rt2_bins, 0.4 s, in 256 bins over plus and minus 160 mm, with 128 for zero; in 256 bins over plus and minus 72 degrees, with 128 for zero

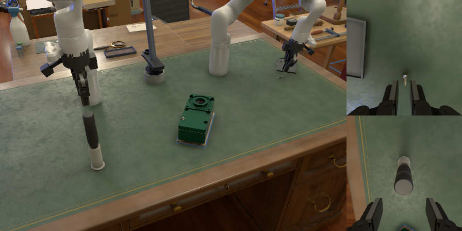R 475 -401 301, 0 0 -100, -100 0 0, 54. L 251 597 65, -8 -15 -99, 89 -46 0, 15. Camera 1319 -482 829, -73 32 -60, 40 91 0

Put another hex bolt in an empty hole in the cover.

0 128 128 128 128 128 128 93 130 130 103 128 128 128 211
